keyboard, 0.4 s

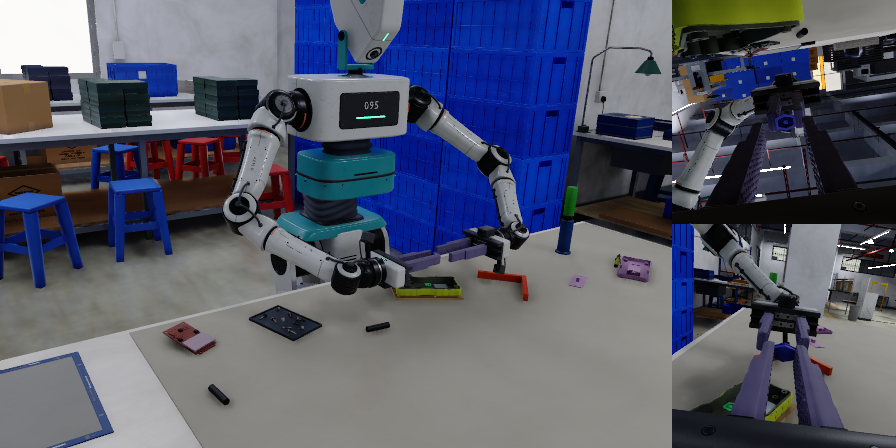R 251 517 1354, 83 0 56, 56 1 -83, 21. L 295 517 1385, -84 2 -54, 54 0 -84, 40. Base. Camera 1401, 1 31 95, 100 -3 0

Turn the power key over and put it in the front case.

R> x1 L> a11 s7 q1 j1
